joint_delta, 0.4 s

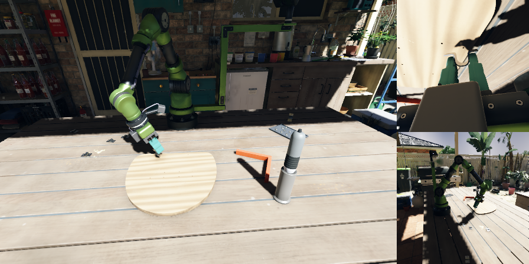R joints 20 29 -5 111 -1 72 4, 317 -88 53, -19 35 -92, -87 -49 0, 21. Camera 906 29 422, -88 5 -47, 7 100 -2

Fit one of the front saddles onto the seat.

R624616525407552733411496
